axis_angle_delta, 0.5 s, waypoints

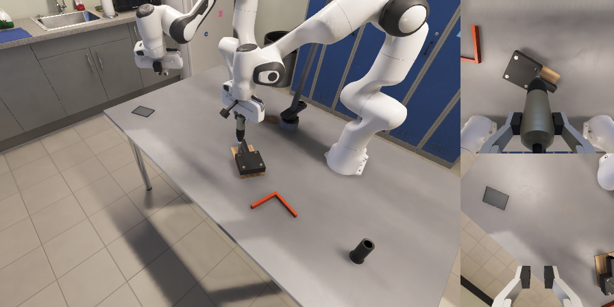R 502 -421 331, -18 -19 -97, -71 71 0, 17. L 425 15 263, 3 0 -100, -1 -100 0, 36. Camera 1023 556 841, -51 -51 -69, -72 69 2

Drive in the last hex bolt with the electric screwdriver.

right position: 0.0 0.0 0.0
left position: 0.0 0.0 -0.6; rotation: 0.05 0.99 -0.15 0.1; gripper: 0.0
